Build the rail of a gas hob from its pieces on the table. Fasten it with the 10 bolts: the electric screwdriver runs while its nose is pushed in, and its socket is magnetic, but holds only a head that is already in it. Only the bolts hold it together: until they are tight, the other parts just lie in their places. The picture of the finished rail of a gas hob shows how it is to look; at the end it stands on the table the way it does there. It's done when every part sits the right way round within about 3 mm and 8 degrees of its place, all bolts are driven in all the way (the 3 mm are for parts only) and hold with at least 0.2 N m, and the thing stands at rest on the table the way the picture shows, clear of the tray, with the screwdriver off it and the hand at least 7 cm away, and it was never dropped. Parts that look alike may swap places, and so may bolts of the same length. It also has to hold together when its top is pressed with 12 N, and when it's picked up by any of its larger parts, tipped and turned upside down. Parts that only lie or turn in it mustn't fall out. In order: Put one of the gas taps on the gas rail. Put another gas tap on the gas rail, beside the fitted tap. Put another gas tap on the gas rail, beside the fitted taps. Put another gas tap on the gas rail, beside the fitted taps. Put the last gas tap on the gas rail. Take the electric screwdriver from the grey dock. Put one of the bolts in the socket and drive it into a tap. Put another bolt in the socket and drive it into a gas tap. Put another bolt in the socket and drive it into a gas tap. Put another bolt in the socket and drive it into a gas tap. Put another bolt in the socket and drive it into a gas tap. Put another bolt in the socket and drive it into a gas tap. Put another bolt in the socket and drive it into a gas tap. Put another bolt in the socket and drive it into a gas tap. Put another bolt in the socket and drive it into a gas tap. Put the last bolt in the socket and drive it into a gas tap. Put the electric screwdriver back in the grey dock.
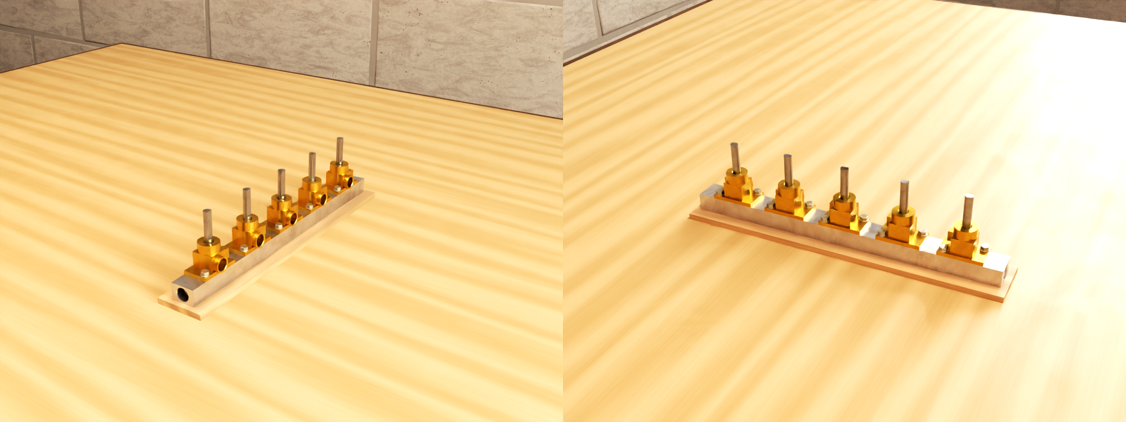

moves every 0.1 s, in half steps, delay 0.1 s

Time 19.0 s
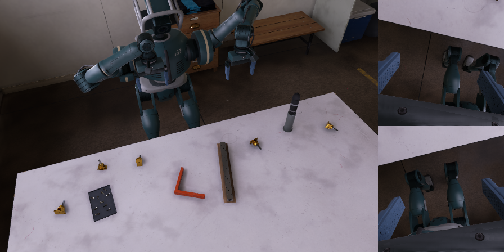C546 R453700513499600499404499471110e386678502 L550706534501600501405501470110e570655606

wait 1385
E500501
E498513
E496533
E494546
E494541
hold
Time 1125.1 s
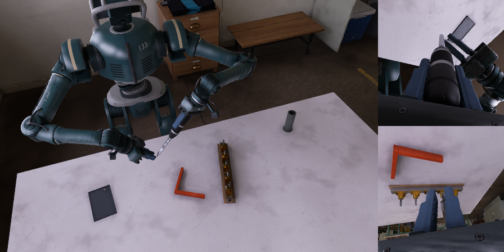C546 R451735441557579522465499594012e345690448 L482703455442579481449446433033e555681527

R426536482520544531500 L580504532512500472500
R422548483521552535500 L588512535512500468500
R422556483518556537500 L592518536512500466500
R421560485516560536500 L595518539514498467500
R417558483514560536500 L596516542514498467500
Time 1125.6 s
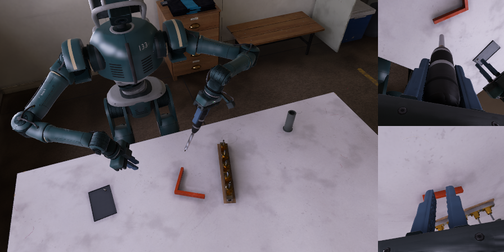C546 R431747436539591514513479597016e336688451 L505706465466594491437470428033e558676535

R416556481510562534500 L594514541512500466500
R417554479507564533500e480496511 L585514538512500468500
R418554482503564532500 L570520532511500472500
R422552483500562529500 L554528522509500478500
R426548488498556527500 L533536514506500487500
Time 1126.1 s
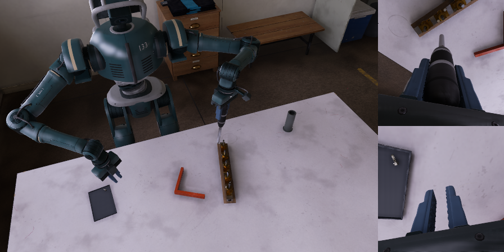C546 R407763431515599505571486569016e331688455 L527712474494600501433497426033e559673542

R438538490497548522500 L517538505502500494500
R457524491498534514500 L506540502
R475512492498518508500 L502536501
R489504497499508504500 L498524499
L498514499
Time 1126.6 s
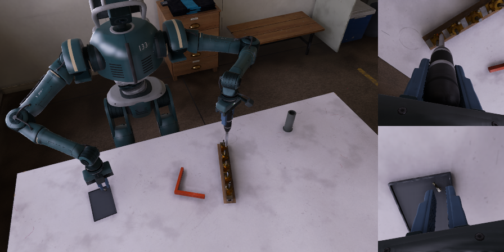C546 R395770429502600500591498542016e329689456 L531722476498600503433501426033e559675544

hold
hold
hold
hold
hold
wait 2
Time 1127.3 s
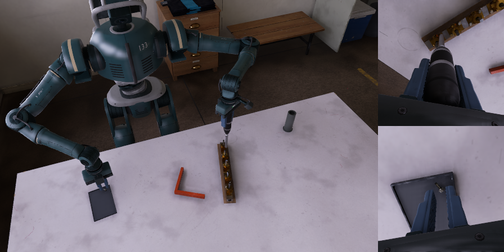C546 R394770429501600500591499542016e329689456 L530724476498600503433501426033e559675544

hold
hold
hold
hold
hold
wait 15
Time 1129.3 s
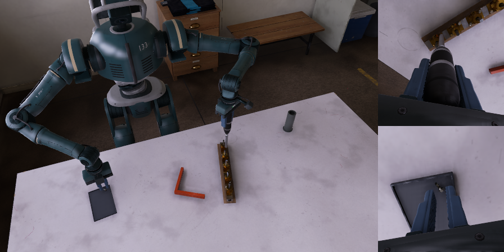C546 R394770429502600500591499542016e329689456 L530724476498600503433501426033e559675544

hold
hold
hold
hold
hold
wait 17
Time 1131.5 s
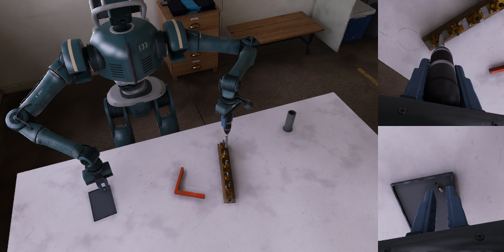C546 R394770429502600500591499542016e329689456 L530724476498600503433501426033e559675544

hold
hold
hold
hold
hold
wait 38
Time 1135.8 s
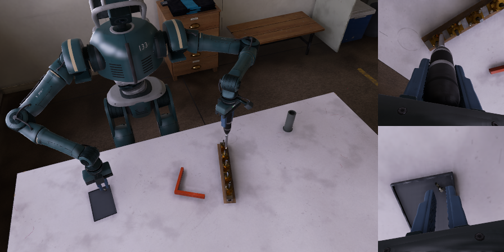C546 R394770429502600500591499542016e329689456 L530724476498600503433501426033e559675544

hold
hold
hold
hold
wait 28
L499502504
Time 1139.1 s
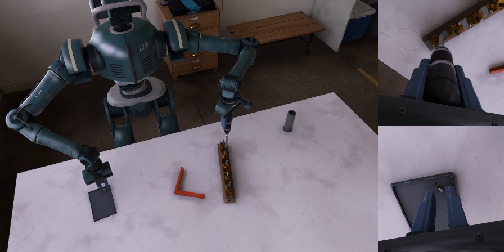C546 R394770429502600500591499542016e329689456 L530724476498600503433501426033e559675544

L498506506
L499508504
L499508502
L500510500
L500510500
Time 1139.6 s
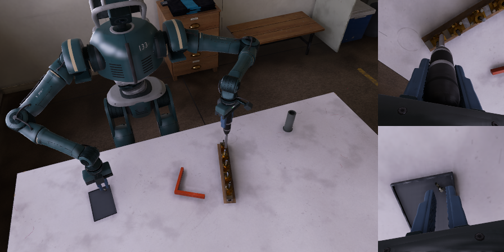C546 R394770429502600500591499542016e329689456 L530726476498600503433501426033e559676545

L500510500
L500508500
L500508500
L500510500501500498500
L500512500
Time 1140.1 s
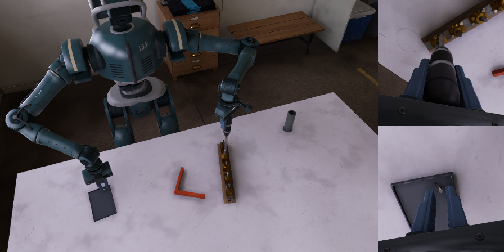C546 R394770429502600500591499542016e329689456 L530729476498600503433501426033e559676545

hold
hold
L500500500
L500506500
L500508500
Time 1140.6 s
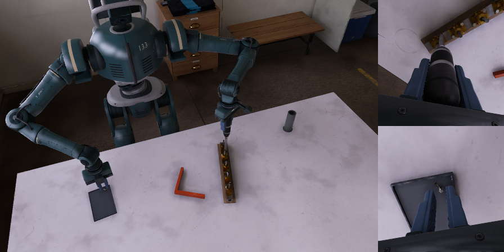C546 R394770429502600500591499542016e329689456 L530730476498600503433501426033e559677545

L502510501
hold
L502508501
hold
hold
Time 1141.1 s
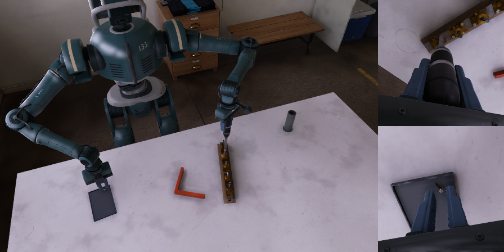C546 R394770429502600500591499542016e329689456 L530731476498600503433501426033e559677545

hold
hold
hold
Le496522501
L502508501
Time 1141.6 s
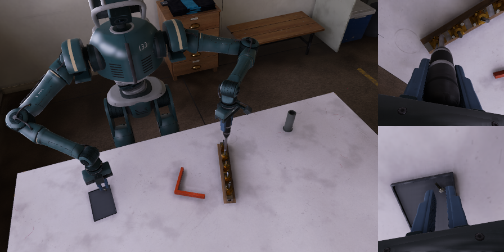C546 R394770429502600500591499542016e329689456 L530731476498600503433501426033e558679545

L502510501
hold
hold
hold
L502508501
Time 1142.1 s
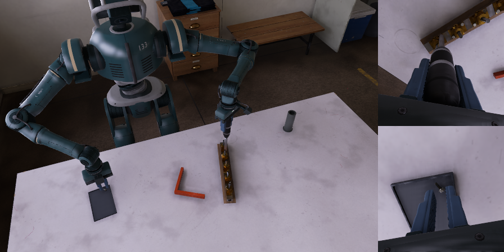C546 R394770429502600500591499542016e329689456 L530731476498600503433501426033e558680545

hold
L502510501
hold
hold
hold
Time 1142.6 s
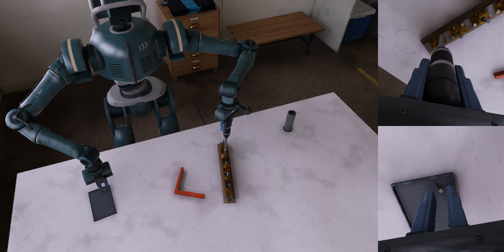C546 R394770429502600500591499542016e329689456 L530732476498600503433501426033e558680545

hold
L500508500
L500510500
hold
L502508501
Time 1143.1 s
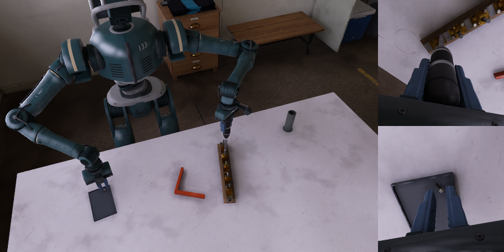C546 R394770429502600500591499542016e329689456 L530732476498600503433501426033e558680545

L502508501
hold
L502510501
hold
hold
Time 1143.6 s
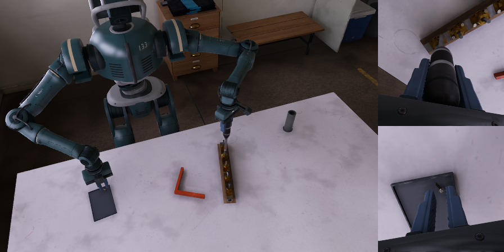C546 R394770429502600500591499542016e329689456 L530732476498600503433501426033e558680545

hold
hold
hold
L502510501
hold
hold
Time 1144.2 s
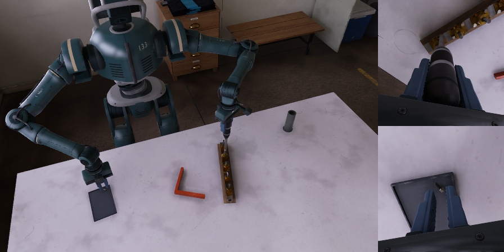C546 R394770429502600500591499542016e329689456 L530732476498600503433501426033e558680545

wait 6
R500506500
R500510500
R500516500499498502500
R500518500
R499518502
R499516502
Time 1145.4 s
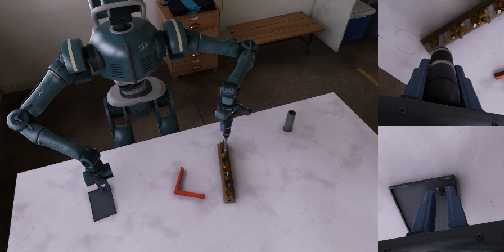C546 R394773429501600500591499542016e330691457 L530732476498600503433501426033e558680545

R500510500
R500506500502500501492
hold
hold
hold
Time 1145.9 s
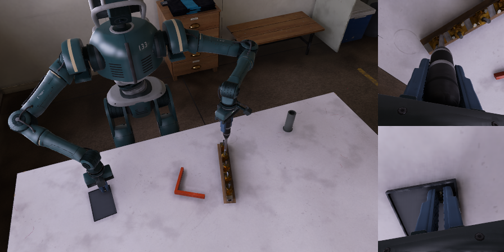C546 R394775429501600501590499543008e330692457 L530732476498600503433501426033e558680545

R501500498
R502500494
R503500490
R503500489
R504500487
R503500489
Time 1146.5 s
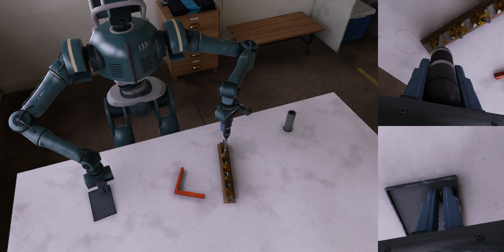C546 R394775427501600501591499542008e331692456 L530732476498600503433501426033e558680545

R504500493500498500508
hold
hold
hold
R500498500
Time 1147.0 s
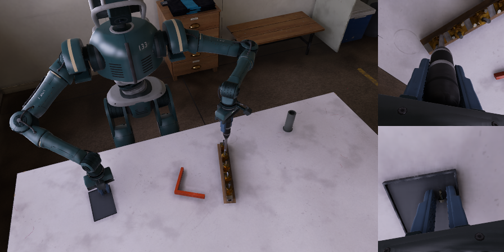C546 R395775426501600501590499543016e332692455 L530732476498600503433501426033e558680545

R500494500
R499488498500494500500
R496486499500478500500
R496488501500462500500
R494492505500450500500
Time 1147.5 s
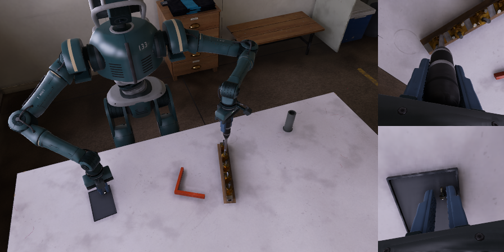C546 R394773426501600500585499553016e331690456 L530732476498600503433501426033e558680545

R494496507500448500500
R494498505500458500500
R498498501500472500500e497490497
hold
hold
